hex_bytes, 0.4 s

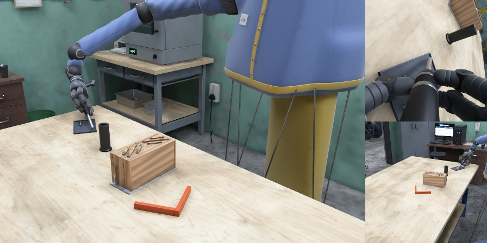R -434 535 1487, 38 50 -78, -23 -77 -60, 16, tips 0 -24 159, 15 18 158, -15 11 159. Base. Camera 593, 0 37 93, 100 0 0

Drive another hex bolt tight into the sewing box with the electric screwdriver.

7F68907BB8427F2822FE7800800800800800800800800800800800800
